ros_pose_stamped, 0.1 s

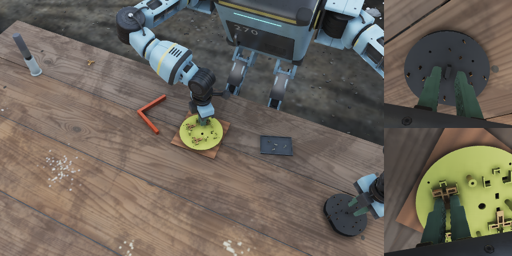R 444 -78 30, 1 1 -100, 68 73 1, 8. L 565 492 62, 4 -18 -98, 69 72 -10, 20. Base. Camera 1140 251 1068, -51 -27 -82, -44 90 -3
right_pose: {position: {x: 0.4445, y: -0.0783, z: 0.0303}, orientation: {x: 0.366, y: 0.931, z: 0.005, w: 0.003}}
right_gripper: {position: 0.0081}
left_pose: {position: {x: 0.5654, y: 0.4916, z: 0.0625}, orientation: {x: 0.368, y: 0.926, z: -0.076, w: 0.050}}
left_gripper: {position: 0.0199}
base: {forward: 0.0000, left: 0.0000, turn_left: 0.000}

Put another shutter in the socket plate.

right_pose: {position: {x: 0.4456, y: -0.0786, z: 0.0289}, orientation: {x: 0.366, y: 0.930, z: -0.001, w: -0.002}}
right_gripper: {position: 0.0000}
left_pose: {position: {x: 0.5651, y: 0.4915, z: 0.0628}, orientation: {x: 0.368, y: 0.926, z: -0.076, w: 0.050}}
base: {forward: 0.0000, left: -0.0002, turn_left: 0.000}
